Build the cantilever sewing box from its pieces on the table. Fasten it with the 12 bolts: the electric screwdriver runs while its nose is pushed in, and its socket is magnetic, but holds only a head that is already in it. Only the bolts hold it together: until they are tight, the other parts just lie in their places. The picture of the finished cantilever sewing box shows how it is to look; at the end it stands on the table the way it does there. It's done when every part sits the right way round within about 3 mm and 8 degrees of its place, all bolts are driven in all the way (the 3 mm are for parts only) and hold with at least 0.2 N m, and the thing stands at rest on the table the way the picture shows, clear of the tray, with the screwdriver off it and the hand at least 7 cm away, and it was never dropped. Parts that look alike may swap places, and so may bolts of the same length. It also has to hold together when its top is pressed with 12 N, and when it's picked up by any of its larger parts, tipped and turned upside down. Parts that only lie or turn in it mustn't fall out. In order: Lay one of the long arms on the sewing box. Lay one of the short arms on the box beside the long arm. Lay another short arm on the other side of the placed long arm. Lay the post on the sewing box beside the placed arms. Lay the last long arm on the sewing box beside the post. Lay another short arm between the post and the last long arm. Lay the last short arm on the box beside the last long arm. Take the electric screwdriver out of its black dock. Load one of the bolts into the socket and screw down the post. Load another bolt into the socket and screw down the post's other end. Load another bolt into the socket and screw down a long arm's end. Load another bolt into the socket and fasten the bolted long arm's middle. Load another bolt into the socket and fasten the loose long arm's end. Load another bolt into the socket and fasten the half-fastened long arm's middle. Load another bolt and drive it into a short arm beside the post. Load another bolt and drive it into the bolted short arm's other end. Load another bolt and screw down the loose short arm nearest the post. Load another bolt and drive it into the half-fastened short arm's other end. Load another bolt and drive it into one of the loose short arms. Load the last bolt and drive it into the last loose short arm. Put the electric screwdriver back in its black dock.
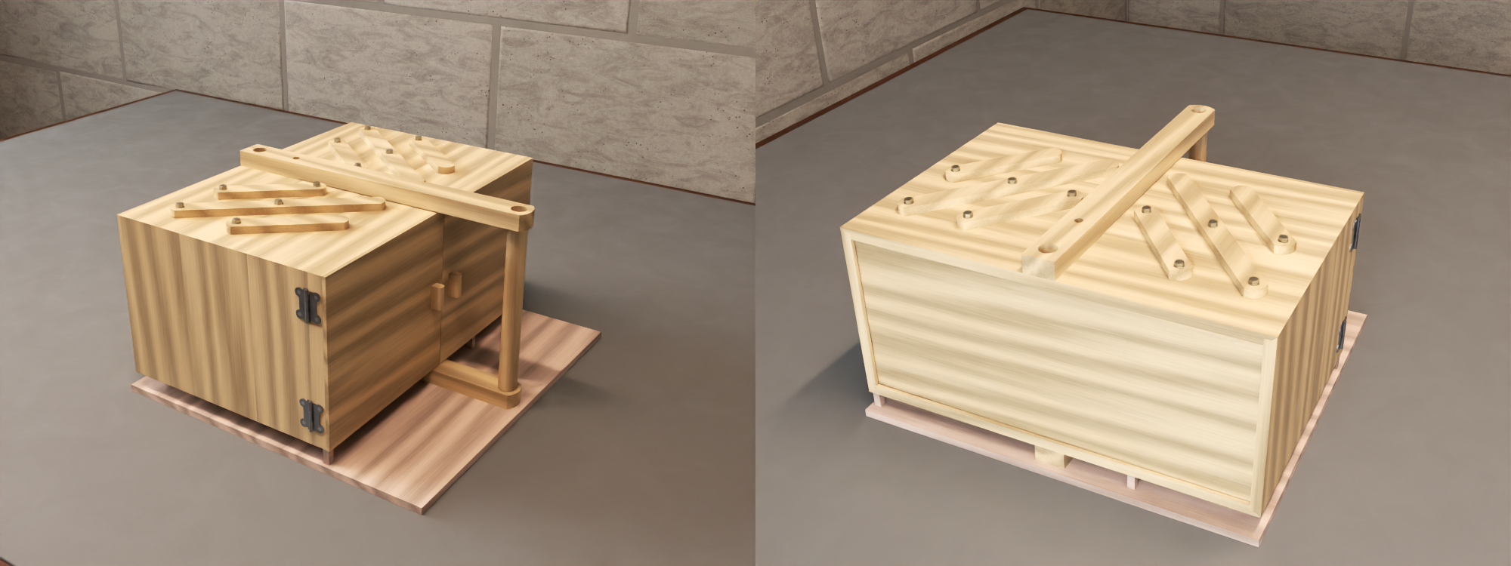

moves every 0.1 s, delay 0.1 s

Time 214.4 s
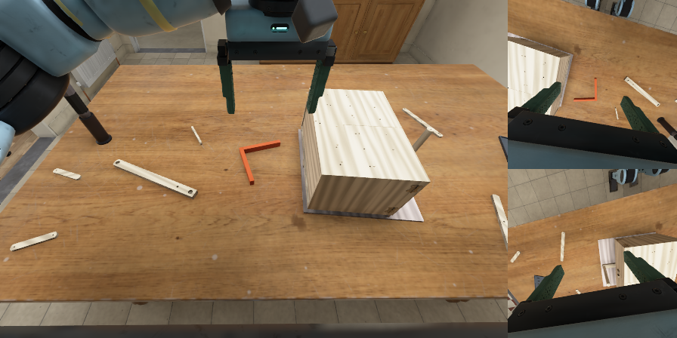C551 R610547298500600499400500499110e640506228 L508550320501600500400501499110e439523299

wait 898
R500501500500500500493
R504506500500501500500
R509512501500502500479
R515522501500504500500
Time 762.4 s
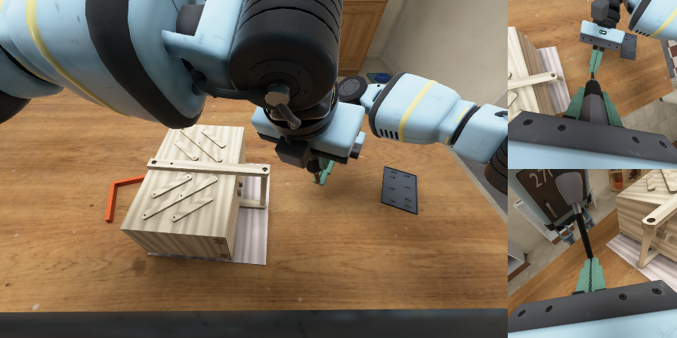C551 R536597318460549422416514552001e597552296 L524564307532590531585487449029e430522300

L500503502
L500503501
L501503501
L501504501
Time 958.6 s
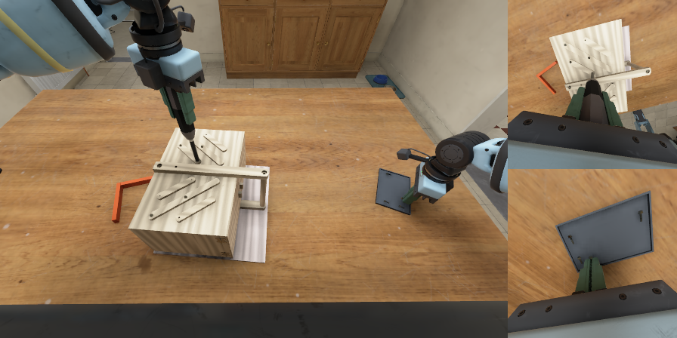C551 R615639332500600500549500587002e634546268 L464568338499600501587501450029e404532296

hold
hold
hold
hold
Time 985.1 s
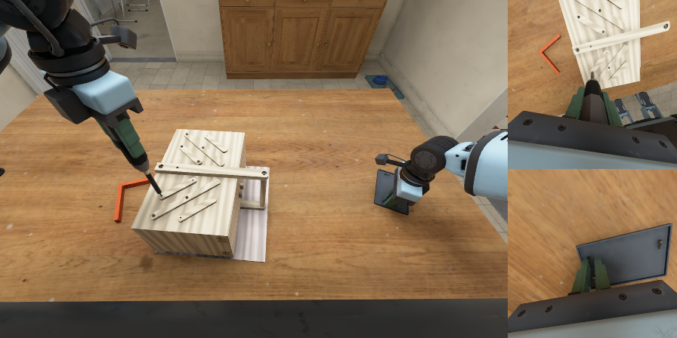C551 R604644333500600500542500591010e631549272 L448565314500600499586500448029e382527280

hold
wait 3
R500500500500500500490
hold
hold
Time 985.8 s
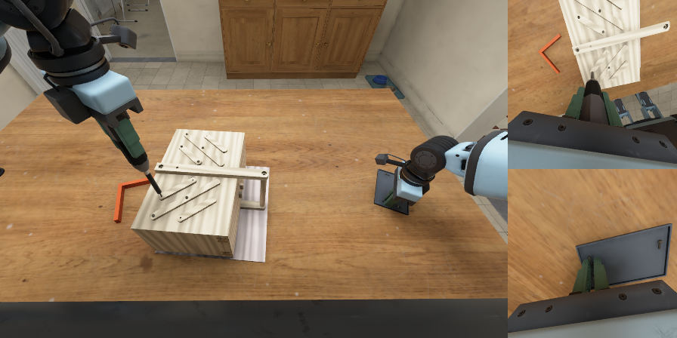C551 R604644333500600500543500591002e631549272 L448565314500600499586500448029e382527280

hold
R499499499
R499497500
R500494500
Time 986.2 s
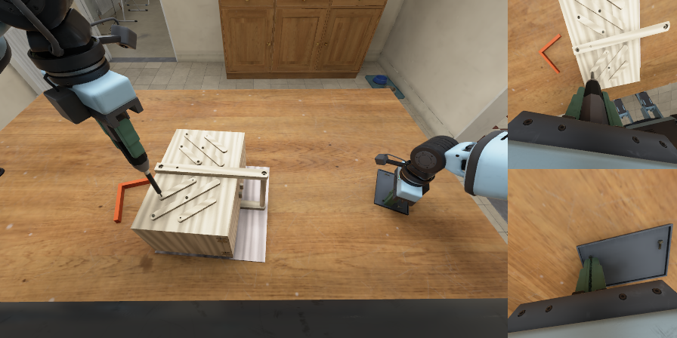C551 R604644333500600500542500591002e631549272 L448565314500600499586500448029e382527280

R501492500
R501493499
hold
hold
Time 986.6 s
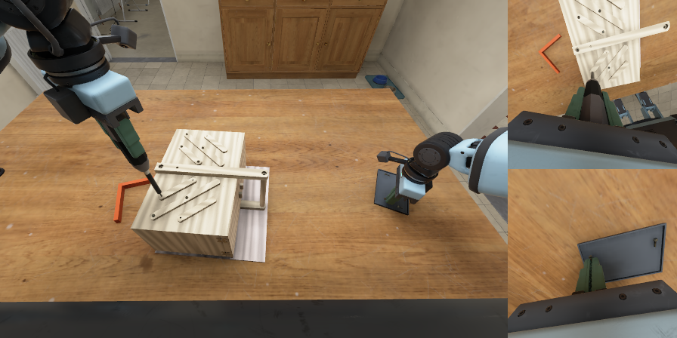C551 R604641333500600500543500591002e631548271 L448565314500600499586500448029e382527280

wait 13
L500500500
L500502500
L500504500
L500505500
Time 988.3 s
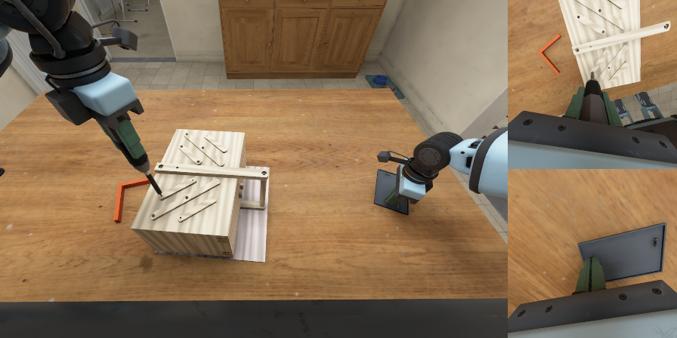C551 R604641333500600500543500591002e631548271 L448566314500600499586500448029e382527280

L500504500
hold
L499502501
hold
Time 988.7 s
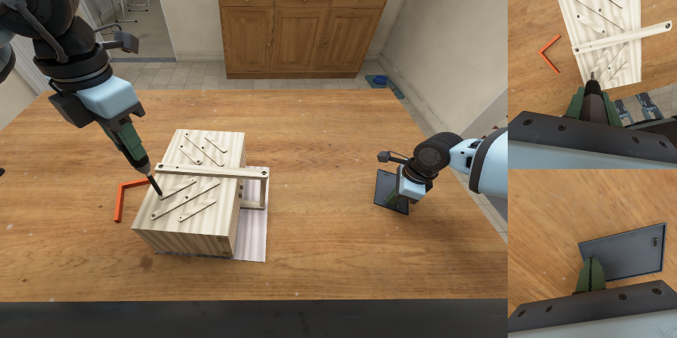C551 R604641333500600500543500591002e631548271 L448567314500600499586500448029e381528280

L500499500
hold
L500501500
L500501500
L500501500
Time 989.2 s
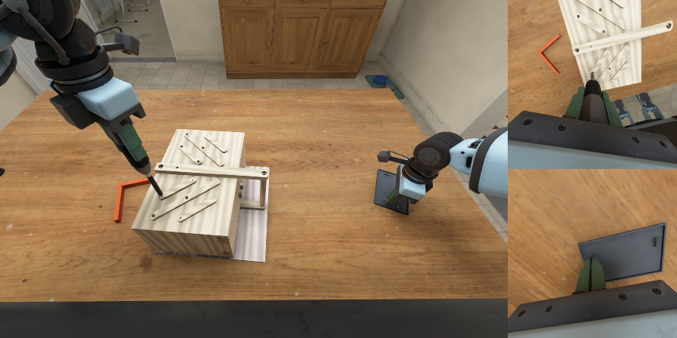C551 R604641333500600500543500591002e631548271 L448568314500600499586500448029e381528280

L500501499
hold
L500502500
hold
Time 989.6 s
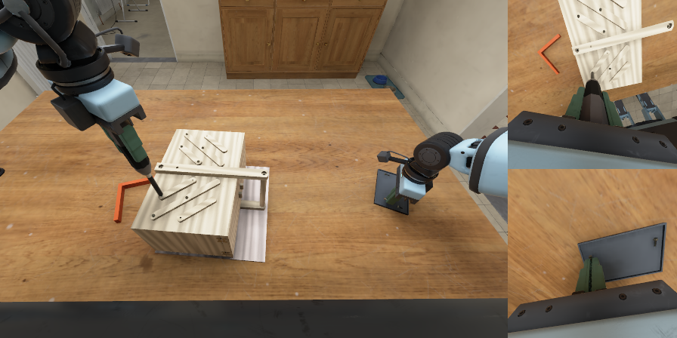C551 R604641333500600500543500591002e631548271 L448568314500600500586500448029e381528280

hold
hold
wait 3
Le505537510
hold
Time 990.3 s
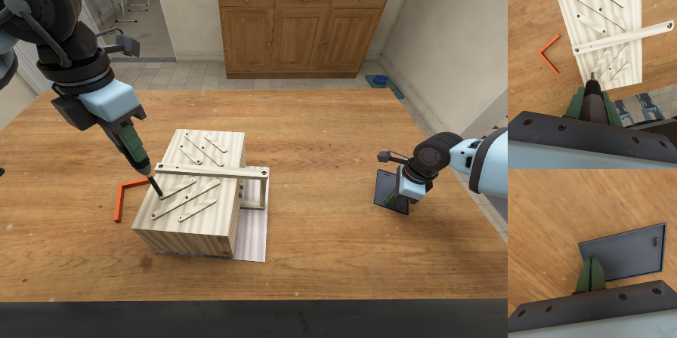C551 R604641333500600500543500591002e631548271 L448568314500600499586500448029e381528280

hold
R500500500
hold
hold
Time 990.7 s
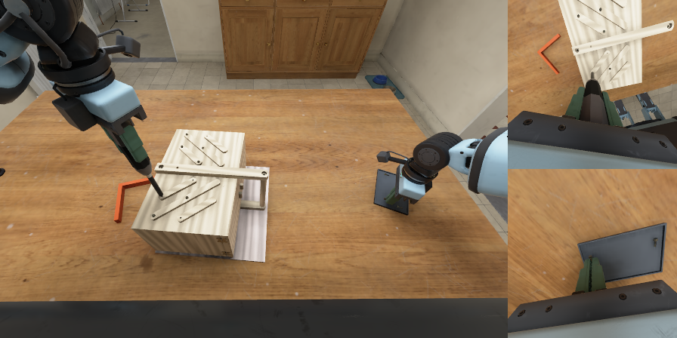C551 R604641333500600500542500591002e631548272 L448568314500600499586500448029e383538283

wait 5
L500502500
L500504500
L500505500
hold
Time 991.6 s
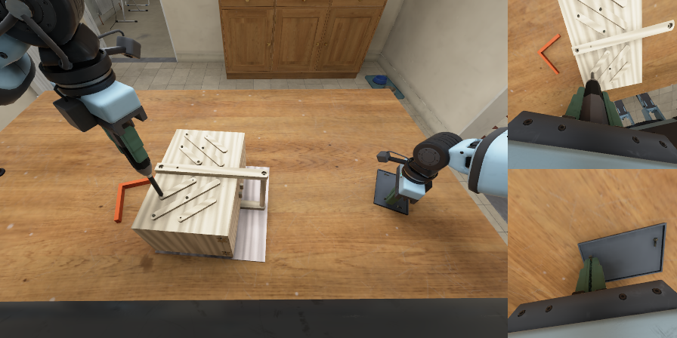C551 R604641333500600500543500591002e631548272 L448569314500600499586500448029e383538283

L500504500
L500505500
L500505500
L500505500
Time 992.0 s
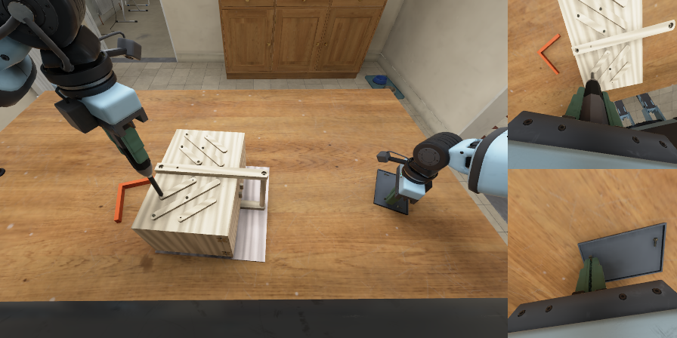C551 R604641333500600500543500591002e631548272 L448569314499600500586500448029e383538283

hold
L500505500
hold
L500505500
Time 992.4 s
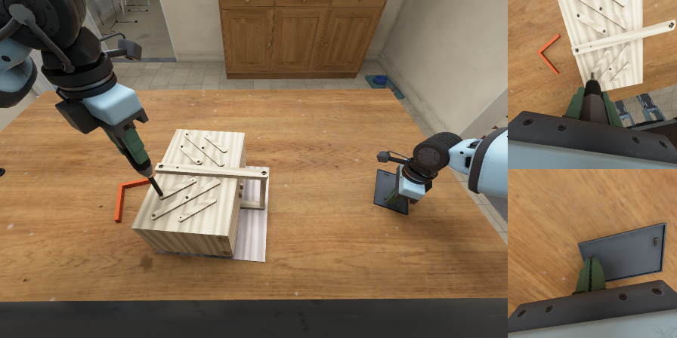C551 R604641333500600500543500591002e631548272 L448569314499600500586500448029e382538283

hold
L500506500
hold
hold
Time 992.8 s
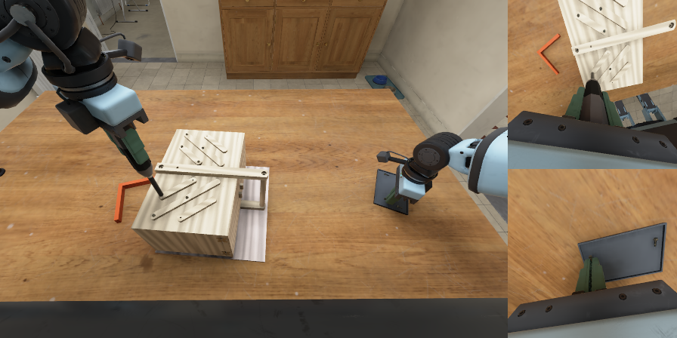C551 R604641333500600500543500591002e631548272 L448570314499600500586500448029e382539283

hold
hold
hold
hold
